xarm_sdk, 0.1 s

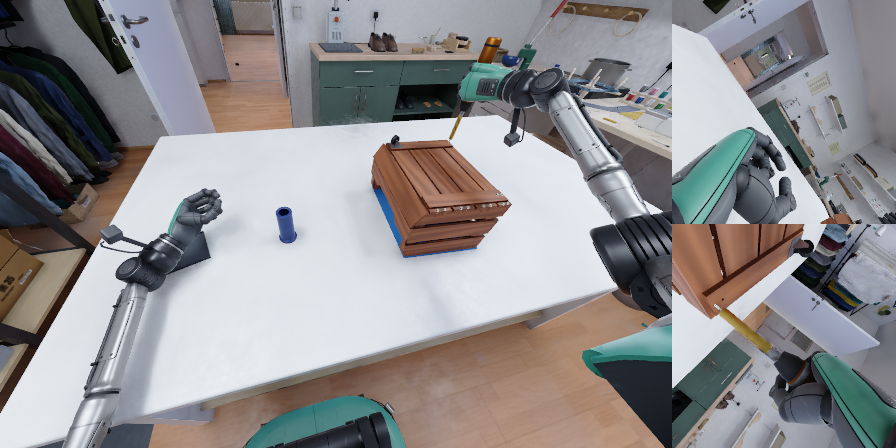R 746 -543 1062, 87 -49 -12, 47 87 -14, 0, tips 34 64 102, 20 39 66, 5 37 66, -9 34 62, -22 32 59. L 623 134 875, 25 -95 19, -97 -26 0, 1, tips 17 -35 107, 18 -59 108, 6 -44 74, -10 -40 66, -21 -39 60. Base. Head -14 37. Camera 163 -21 1243, 65 -19 -74, -23 -97 4
right.set_servo_cartesian([746.0, -542.5, 1062.4, -130.8, 79.5, -159.6])
right.set_gripper_position(0)
right.move_thumb(34.4, 64.5, 102.2)
right.move_index(20.0, 38.9, 66.2)
right.move_middle(5.0, 37.3, 66.0)
right.move_ring(-9.4, 33.8, 61.7)
right.move_little(-21.8, 32.1, 59.1)
left.set_servo_cartesian([622.5, 133.9, 875.1, 1.2, -78.8, 103.8])
left.set_gripper_position(11)
left.move_thumb(17.4, -35.2, 106.6)
left.move_index(18.3, -59.2, 108.2)
left.move_middle(6.4, -43.8, 74.3)
left.move_ring(-9.8, -40.2, 66.0)
left.move_little(-21.0, -38.9, 59.7)
base.move(0.0, 0.0, 0.0)
head.move(-13.7, 37.4)

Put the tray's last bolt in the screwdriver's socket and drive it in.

right.set_servo_cartesian([747.3, -542.8, 1063.8, -131.7, 79.3, -160.6])
right.move_thumb(34.1, 64.9, 102.2)
right.move_index(20.9, 46.6, 56.6)
right.move_middle(4.7, 46.6, 58.4)
right.move_ring(-10.9, 43.7, 54.7)
right.move_little(-21.8, 39.1, 48.2)
left.set_servo_cartesian([622.3, 134.1, 875.2, 1.1, -78.8, 103.9])
left.set_gripper_position(7)
left.move_thumb(17.3, -34.9, 106.5)
left.move_index(18.3, -59.2, 108.1)
left.move_middle(6.3, -43.9, 74.5)
left.move_ring(-9.9, -40.3, 65.3)
left.move_little(-20.8, -38.8, 59.7)
base.move(0.0, 0.1, 0.0)
